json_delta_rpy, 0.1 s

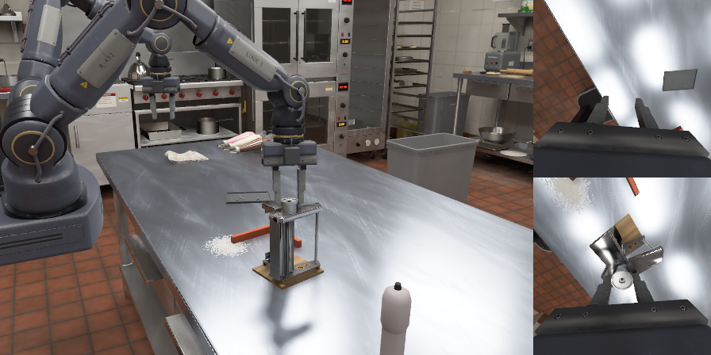R 526 -339 192, -5 -12 -99, 94 -33 -1, 38. L 434 329 277, 0 0 -100, 87 -50 0, 47. Base. Camera 67 -1159 529, 42 86 -30, 90 -44 0

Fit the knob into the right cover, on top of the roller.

{"right": {"position": {"x": -0.4, "y": -0.9, "z": 0.0}, "rotation": {"roll": 0.1, "pitch": 0.1, "yaw": 2.0}, "grip": 0.00}}
